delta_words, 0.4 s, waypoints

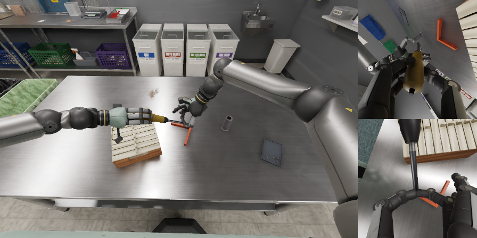R 19 529 440, -51 85 -15, -29 0 96, 0, tips 0 -8 129, 23 78 145, 0 5 131, -23 84 143. L -132 440 396, 86 37 35, -51 72 48, 30, tips 0 20 144, 23 -13 144, 0 -28 146, -23 -14 145. Base. Camera 696, 0 75 66, 100 0 0

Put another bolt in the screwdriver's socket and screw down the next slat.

R left 4 up 1 near 1 tipaway 0 open 1t500503497i500503499m500495496r500506496 L left 4 up 2 near 1 tipaway 0 close 15t500472486i500506498m500531488r500507498 B500500500
